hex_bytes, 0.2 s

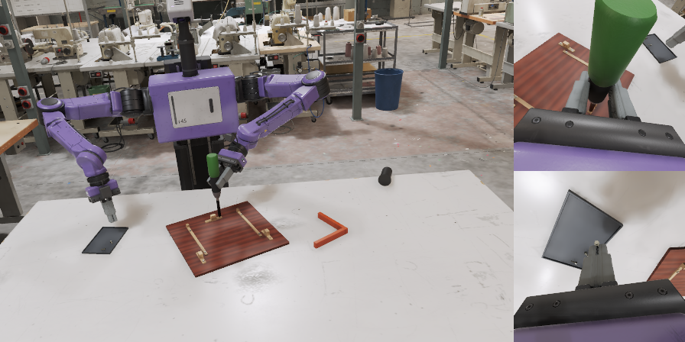R -537 739 1255, 18 96 -22, 81 -2 59, 2. L -185 656 1307, -54 49 -69, -78 1 62, 31. Base. Camera 1562, -3 43 90, 100 7 0

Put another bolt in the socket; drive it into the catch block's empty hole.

79792480679A918932FFE7EF7F8800800800800FFF800800800
